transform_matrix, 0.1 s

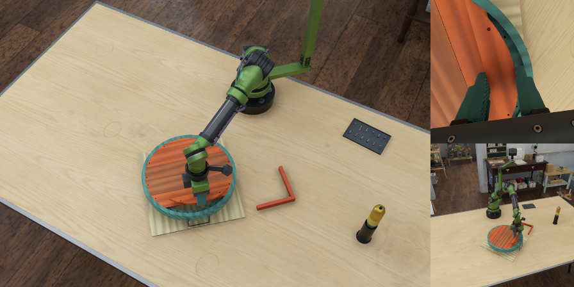R 414 -313 110, 7 1 -100, 100 -6 7, 35. Camera 1132 -463 1468, -54 15 -83, 28 96 -1
matrix: 0.060 0.996 0.073 0.414 0.998 -0.061 0.010 -0.313 0.014 0.072 -0.997 0.110; gripper: 0.035

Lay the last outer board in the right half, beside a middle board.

matrix: 0.060 0.995 0.074 0.427 0.998 -0.061 0.009 -0.326 0.013 0.074 -0.997 0.102; gripper: 0.023
